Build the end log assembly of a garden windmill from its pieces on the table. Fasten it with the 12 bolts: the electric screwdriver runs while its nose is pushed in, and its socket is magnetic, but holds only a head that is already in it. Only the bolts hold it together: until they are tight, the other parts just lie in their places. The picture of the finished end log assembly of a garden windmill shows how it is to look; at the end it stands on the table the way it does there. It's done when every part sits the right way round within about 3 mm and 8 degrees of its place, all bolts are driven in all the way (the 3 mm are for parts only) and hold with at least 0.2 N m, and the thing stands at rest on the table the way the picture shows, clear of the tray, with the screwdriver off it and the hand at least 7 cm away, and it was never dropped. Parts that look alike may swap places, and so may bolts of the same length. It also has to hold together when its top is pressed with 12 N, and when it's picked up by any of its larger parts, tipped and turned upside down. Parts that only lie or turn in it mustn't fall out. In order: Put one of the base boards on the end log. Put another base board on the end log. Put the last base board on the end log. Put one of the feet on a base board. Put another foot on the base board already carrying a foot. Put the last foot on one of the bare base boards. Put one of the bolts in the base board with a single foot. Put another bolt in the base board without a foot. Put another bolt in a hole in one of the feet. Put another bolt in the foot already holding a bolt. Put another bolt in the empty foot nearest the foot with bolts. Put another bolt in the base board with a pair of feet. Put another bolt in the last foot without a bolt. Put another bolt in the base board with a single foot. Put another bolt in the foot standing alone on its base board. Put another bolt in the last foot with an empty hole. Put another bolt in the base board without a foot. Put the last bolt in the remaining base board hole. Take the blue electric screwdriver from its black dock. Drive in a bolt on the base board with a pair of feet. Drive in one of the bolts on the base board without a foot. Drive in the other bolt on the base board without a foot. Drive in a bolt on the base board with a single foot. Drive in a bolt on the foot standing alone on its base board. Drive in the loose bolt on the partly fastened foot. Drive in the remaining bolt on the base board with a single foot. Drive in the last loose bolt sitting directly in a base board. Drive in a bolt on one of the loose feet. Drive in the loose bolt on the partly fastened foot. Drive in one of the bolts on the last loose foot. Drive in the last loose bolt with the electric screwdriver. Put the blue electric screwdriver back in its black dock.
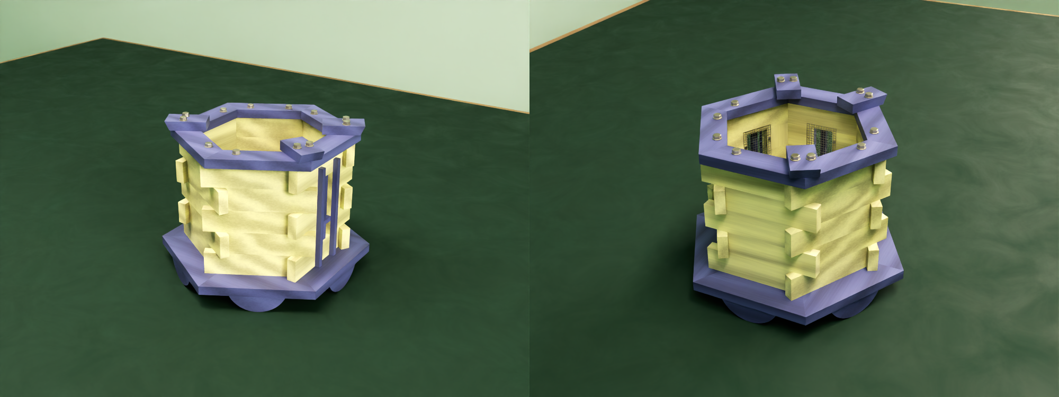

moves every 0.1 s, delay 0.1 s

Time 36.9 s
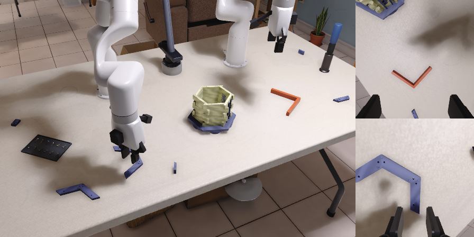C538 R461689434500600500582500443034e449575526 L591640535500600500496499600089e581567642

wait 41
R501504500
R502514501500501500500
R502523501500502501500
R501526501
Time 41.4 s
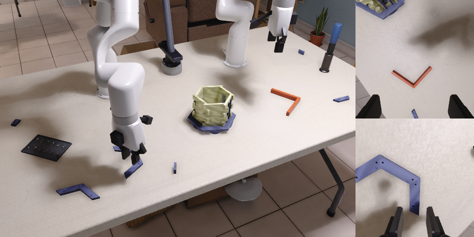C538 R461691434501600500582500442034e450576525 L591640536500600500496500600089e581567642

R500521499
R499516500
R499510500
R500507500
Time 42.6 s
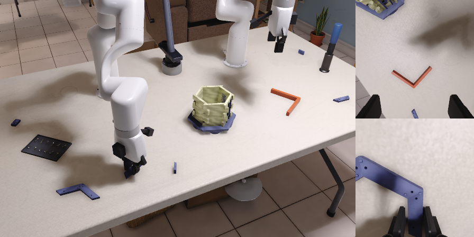C538 R461702434500600500581500441022e454580520 L591640536500600500496499600089e581567642

hold
hold
hold
R500500500500500500490
hold
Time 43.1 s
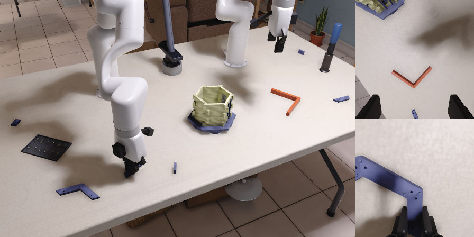C538 R461702434500600500581500441019e454580520 L591640536500600501496499600089e581567642

hold
hold
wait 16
R501497500
R501487500
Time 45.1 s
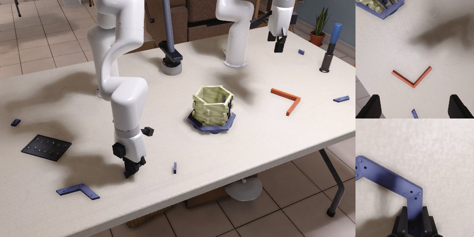C538 R461702434500600500581500441019e454580520 L591640536500600500496499600089e581567642

R502476500
R505468503500503500500
R510465508500505500500
R517460512500508500500e488485524
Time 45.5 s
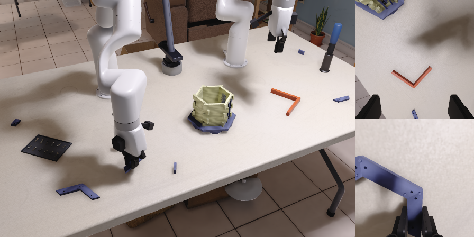C538 R462694435500600500580500440019e451576524 L591640536500600501496499600089e581567641

R520457514501510500500
R524456516501511500500
R524455515500512500500
R523455516501512501500
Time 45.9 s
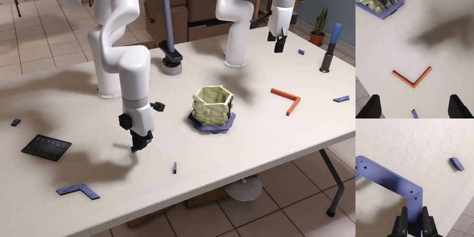C538 R470677440501600500572499430019e444570534 L591640535500600501496499600089e581567641

R524456516501512501500
R528464518501512500500
R532476522501512500500
R537490527501511501500
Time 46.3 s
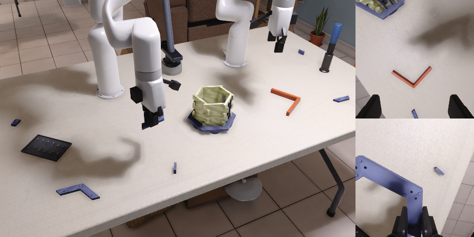C538 R480659447501600500558499419019e435566540 L591640536500600501496499600089e581567641

R542496530500511500500
R544501531500511500500
R544500530500512500500
R544500531500511500500
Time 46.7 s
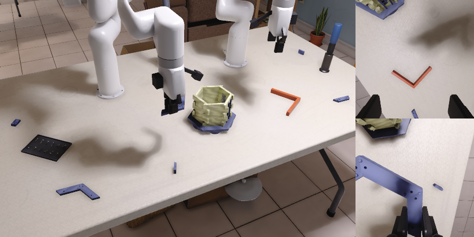C538 R496657459500600500544500410019e435566542 L591640536500600501496499600089e581567641

R543500532500511500500
R543502532500511499500
R543504532500512500500
R541505529500512500500e522505508
